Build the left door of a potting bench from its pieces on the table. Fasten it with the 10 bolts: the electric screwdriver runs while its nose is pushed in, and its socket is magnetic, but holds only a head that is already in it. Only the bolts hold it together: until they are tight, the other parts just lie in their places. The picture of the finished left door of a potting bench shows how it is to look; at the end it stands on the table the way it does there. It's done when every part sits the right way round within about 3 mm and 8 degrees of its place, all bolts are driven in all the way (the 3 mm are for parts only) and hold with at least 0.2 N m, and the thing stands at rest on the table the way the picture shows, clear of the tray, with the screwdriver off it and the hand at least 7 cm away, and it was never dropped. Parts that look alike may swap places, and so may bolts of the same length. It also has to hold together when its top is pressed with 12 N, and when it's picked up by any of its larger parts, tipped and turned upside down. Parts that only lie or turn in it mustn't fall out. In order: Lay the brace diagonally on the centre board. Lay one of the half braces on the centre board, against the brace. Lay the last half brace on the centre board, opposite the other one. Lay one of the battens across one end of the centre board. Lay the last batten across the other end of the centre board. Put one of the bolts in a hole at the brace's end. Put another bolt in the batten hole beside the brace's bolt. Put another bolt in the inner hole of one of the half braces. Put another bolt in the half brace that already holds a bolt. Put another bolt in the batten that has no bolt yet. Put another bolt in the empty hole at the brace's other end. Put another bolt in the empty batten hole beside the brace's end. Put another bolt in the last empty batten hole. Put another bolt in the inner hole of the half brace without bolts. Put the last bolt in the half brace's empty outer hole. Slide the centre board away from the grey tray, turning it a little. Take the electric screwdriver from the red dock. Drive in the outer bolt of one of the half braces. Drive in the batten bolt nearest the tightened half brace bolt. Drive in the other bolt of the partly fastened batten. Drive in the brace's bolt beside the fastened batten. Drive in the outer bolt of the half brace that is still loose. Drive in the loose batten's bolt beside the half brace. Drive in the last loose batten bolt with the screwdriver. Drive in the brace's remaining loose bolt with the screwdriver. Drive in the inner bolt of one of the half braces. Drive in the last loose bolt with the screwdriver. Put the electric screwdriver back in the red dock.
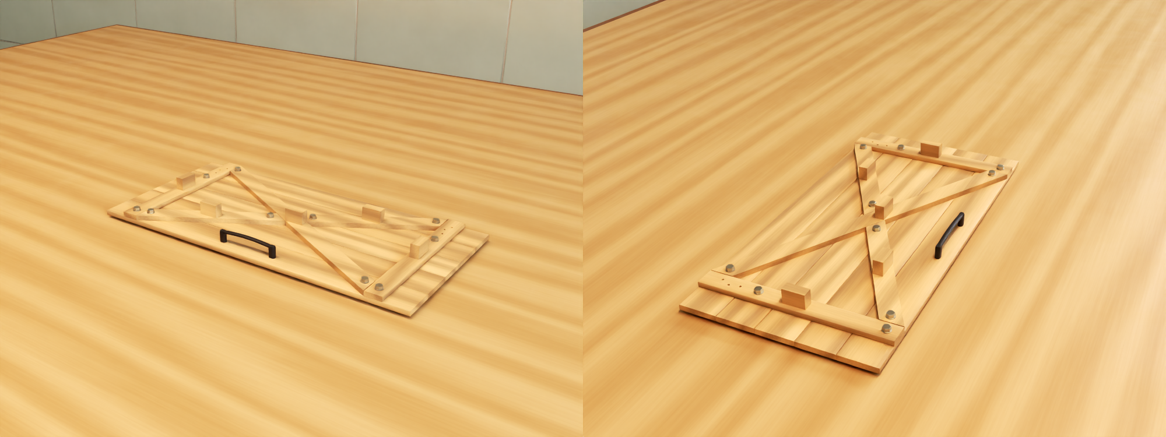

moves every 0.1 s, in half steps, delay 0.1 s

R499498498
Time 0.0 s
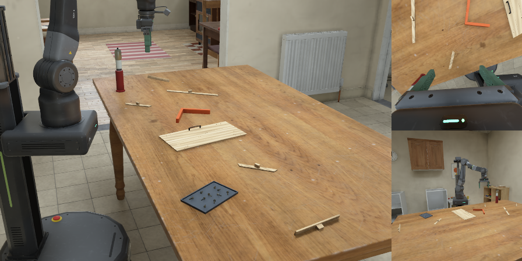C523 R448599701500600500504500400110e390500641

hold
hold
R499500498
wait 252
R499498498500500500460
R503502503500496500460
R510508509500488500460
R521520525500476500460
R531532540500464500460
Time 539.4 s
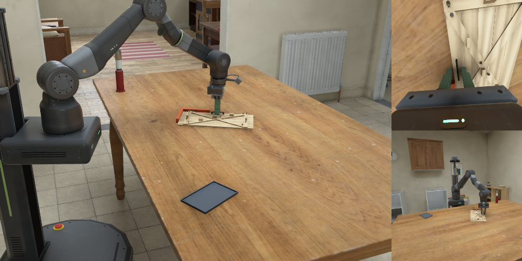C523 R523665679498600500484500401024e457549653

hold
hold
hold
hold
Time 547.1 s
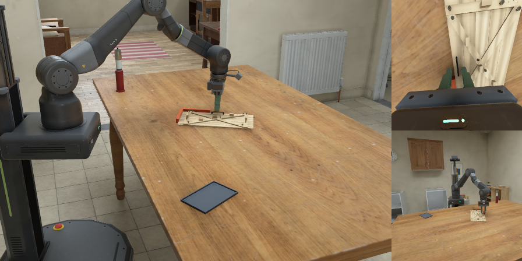C523 R523659679498600500484500401024e456543653

R499434498e503436501
R499436498e505434502
R497442499e508438504
R497454499e508446506
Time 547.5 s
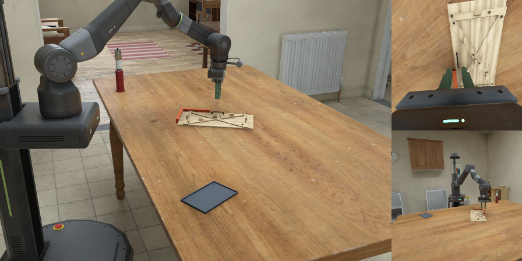C523 R523645679499600500484500401024e456531652

R497468499e511460507
R499486498e510476505
R499496498
hold
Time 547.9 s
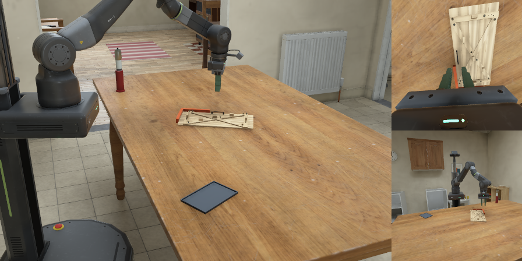C523 R523639679498600500484500401024e456523653

hold
hold
hold
hold
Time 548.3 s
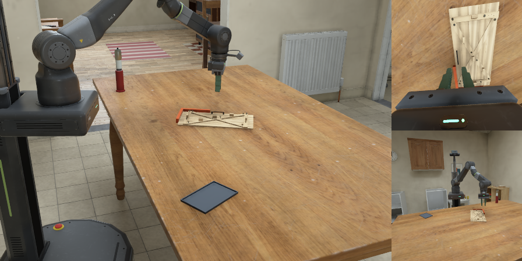C523 R523639679498600500484500401024e457522653

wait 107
B504508499
B510521499
B516535500
B518543501
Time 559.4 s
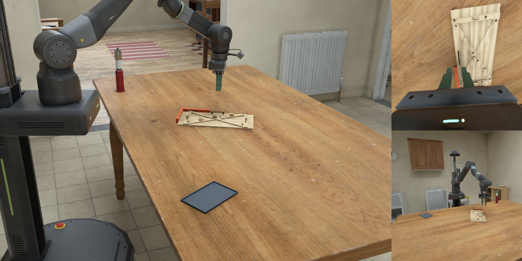C523 R525638682499600501484500401024e458522656

B518542501
B515533500
B508518500
hold
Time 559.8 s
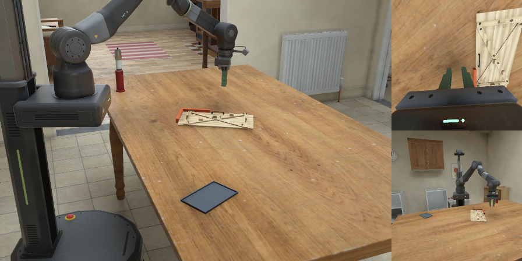C523 R532639701498600500485500401024e465522674

hold
hold
hold
hold
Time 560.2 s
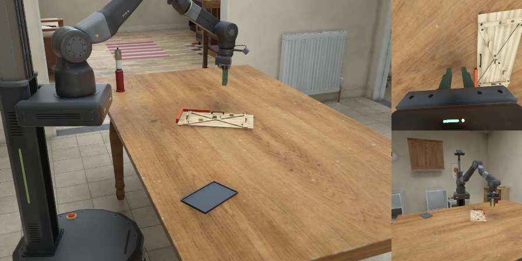C523 R532638701499600500484500401024e465522675

hold
hold
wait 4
R497498499500500500532
R489494504500498500500
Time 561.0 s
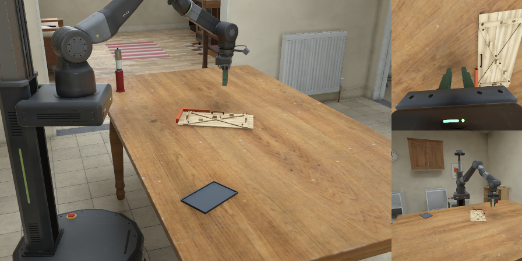C523 R532639701498600500484500401024e465522675

R478490510500494500500
R458484519500488500500
R439478527500482500500
R422470539502478499500
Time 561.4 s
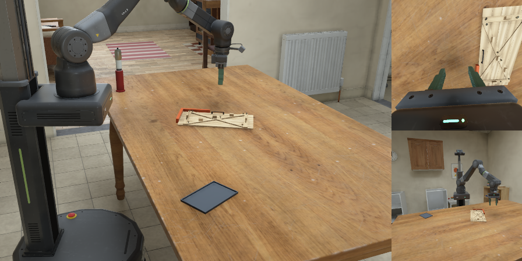C523 R526637705498600500491500400056e463520676

R411468549502476499500
R403470550500474500500
R402470548500474500500
R401470544500474500500
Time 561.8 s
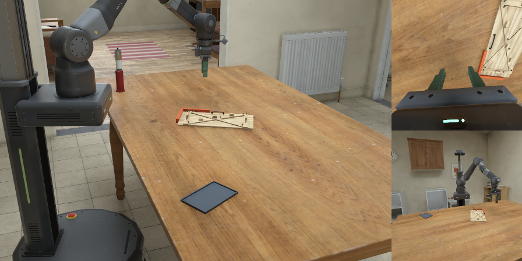C523 R507631715499600500509500400056e450510680

R402470542500474500500
R404470541500472500500
R406468540502472499500
R405468543502474499500
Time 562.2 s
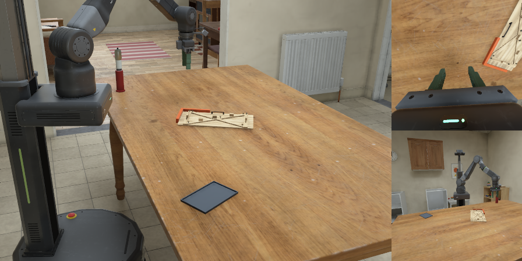C523 R486624725500600500529500404056e436502683

R403470544501474502500
R404472546501474502500
R406472547500474500500
R405470545500474500500
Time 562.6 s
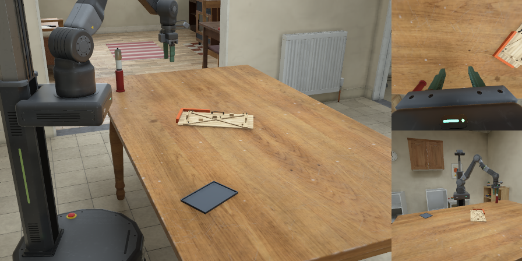C523 R466618734500600500547500412056e423496684

R404468546500474500500
R404466547500474500500
R404466547503474501500
R405470545503474501500
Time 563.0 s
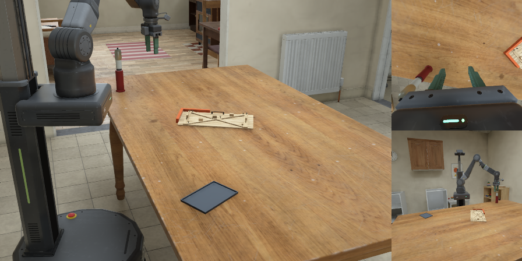C523 R445612745501600500564500423056e410492685

R407476544500478500500
R413482542500484500500
R420490538501490502500
R425496534501494502500
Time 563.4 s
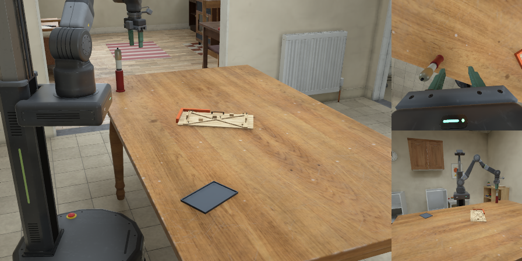C523 R426607754501600501574500433056e400491686

R429500533
R431500532
R433500531
R441502531
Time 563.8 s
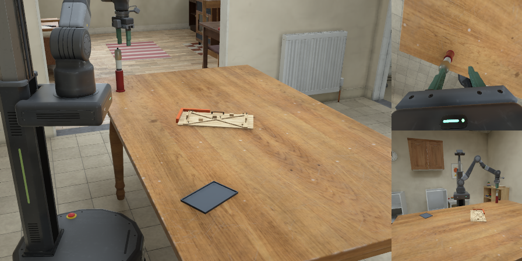C523 R410607762500600501575500434056e392493689

R450504526
R464504519
R476502510
R489498504
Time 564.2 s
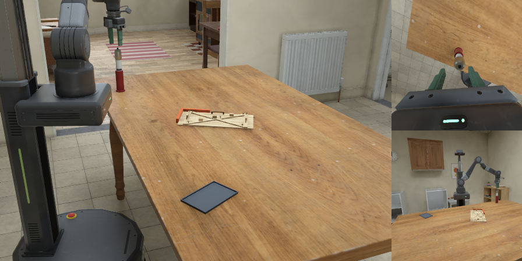C523 R400608767500600500575500434056e387495692

hold
hold
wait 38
R503500497
R506504494
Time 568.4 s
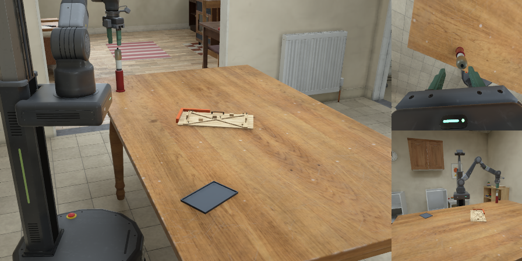C523 R399608767500600501575501434056e386495693

R509510490
R513520487
R514532487
R513542489
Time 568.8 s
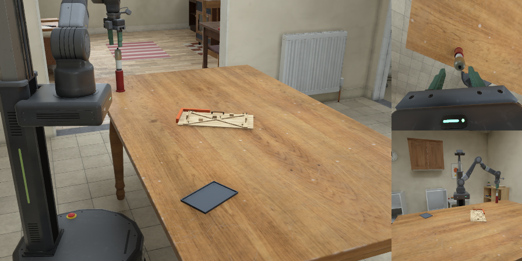C523 R401610766500600501575501434056e387496693

R509546495
R503546497
R501544497
R501538497
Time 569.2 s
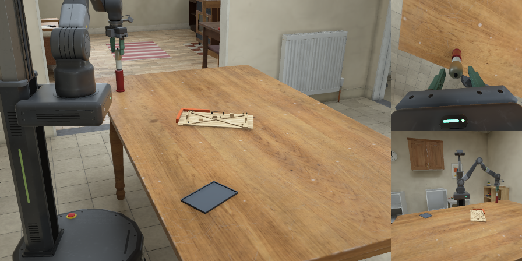C523 R403620765500600501575501434056e388499697

R502530499
R500522500
R500514500
R499508498
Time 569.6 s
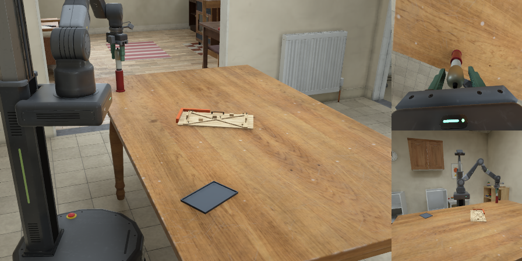C523 R403627765500600501575500434056e388503701

R501504496
hold
hold
R501498497500500500460
